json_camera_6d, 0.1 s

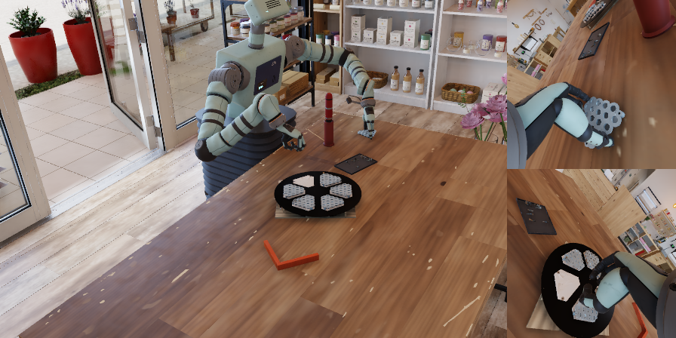R 148 -64 1887, 7 88 48, 89 16 -42, 5, tips 15 27 90, 15 52 92, 6 36 62. L 506 -159 2290, 8 87 48, -10 -48 87, 48, tips 12 2 104, 13 -80 105, 5 -37 57. Base. Camera 1007, -7 -87 -48
{"right": {"position": [0.148, -0.064, 1.887], "rotation": [0.443, -0.458, 0.771, 0.894, 0.156, -0.420], "gripper": 0.005, "thumb": [0.015, 0.027, 0.090], "index": [0.015, 0.052, 0.092], "middle": [0.006, 0.036, 0.062]}, "left": {"position": [0.506, -0.159, 2.290], "rotation": [-0.992, 0.115, -0.048, -0.098, -0.475, 0.874], "gripper": 0.048, "thumb": [0.012, 0.002, 0.104], "index": [0.013, -0.080, 0.105], "middle": [0.005, -0.037, 0.057]}, "base": [0.000, 0.000, 0.000]}

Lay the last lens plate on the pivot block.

{"right": {"position": [0.148, -0.063, 1.886], "rotation": [0.442, -0.459, 0.771, 0.894, 0.157, -0.420], "gripper": 0.006, "thumb": [0.015, 0.027, 0.090], "index": [0.015, 0.052, 0.092], "middle": [0.006, 0.036, 0.062]}, "left": {"position": [0.508, -0.146, 2.270], "rotation": [-0.996, 0.089, -0.003, -0.046, -0.481, 0.876], "gripper": 0.033, "thumb": [0.012, -0.004, 0.105], "index": [0.013, -0.076, 0.106], "middle": [0.005, -0.037, 0.058]}, "base": [0.000, 0.000, 0.000]}
